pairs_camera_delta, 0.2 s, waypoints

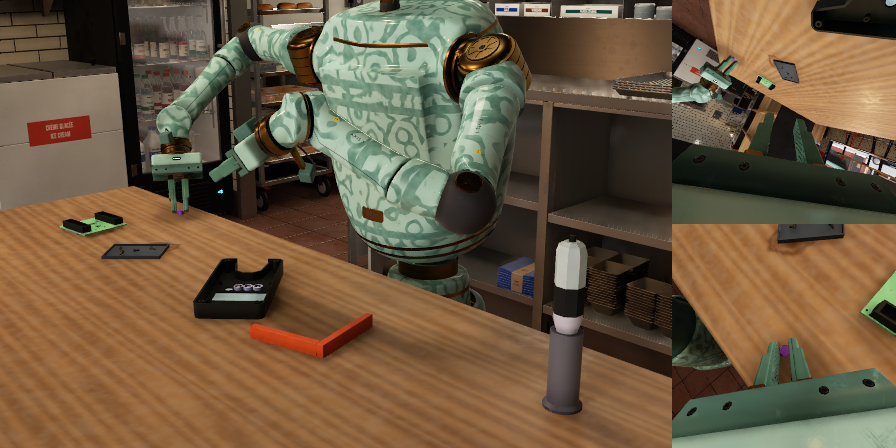R -347 -38 1841, 12 94 -31, -98 7 -17, 15. L -194 -94 1426, -70 36 62, -44 46 -77, 29. Base. Camera 1266, -2 -96 -28

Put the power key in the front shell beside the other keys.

R: position x=+11 y=-46 z=-52 rotation rx=-1.4 ry=+8.1 rz=-12.8 grip=-15 | L: position x=+0 y=+0 z=+0 | base forward=+0 left=+0 turn_left=+0.0
